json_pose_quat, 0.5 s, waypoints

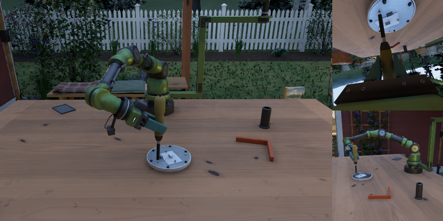R 518 20 158, -23 82 -53, -97 -26 3, 33. Camera 1311 31 539, -92 1 -38, 1 100 0
{"arm": {"position": [0.518, 0.020, 0.158], "rotation": [0.285, -0.689, 0.538, 0.392], "gripper": 0.033}}

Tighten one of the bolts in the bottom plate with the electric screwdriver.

{"arm": {"position": [0.519, 0.022, 0.156], "rotation": [0.278, -0.691, 0.542, 0.389], "gripper": 0.000}}
